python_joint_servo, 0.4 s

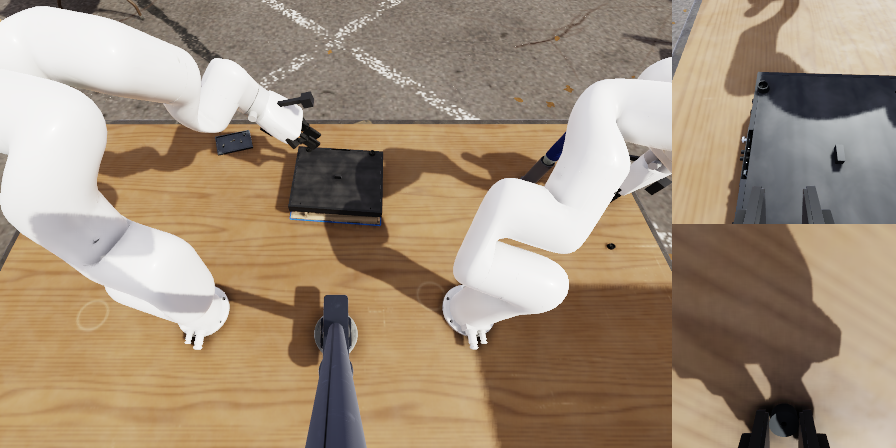R joints -22 43 -39 101 34 49 -107, 385 -803 29, -1 0 -100, 50 -87 0, 18. L joints 18 7 -2 130 65 52 -122, 481 68 161, -3 -73 -68, -100 4 0, 22. Head 0 63. Camera -97 0 788, 45 0 -89, 0 -100 0
right.servo_j([-0.386, 0.753, -0.680, 1.758, 0.602, 0.858, -1.869])
right.gripper.move(0.018)
left.servo_j([0.313, 0.116, -0.028, 2.266, 1.128, 0.913, -2.136])
left.gripper.move(0.022)
head.move(-0.001, 1.100)

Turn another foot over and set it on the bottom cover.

right.servo_j([-0.386, 0.752, -0.680, 1.759, 0.602, 0.857, -1.870])
right.gripper.move(0.000)
left.servo_j([0.178, 0.224, -0.044, 2.357, 1.552, 1.322, -2.560])
head.move(-0.003, 1.100)
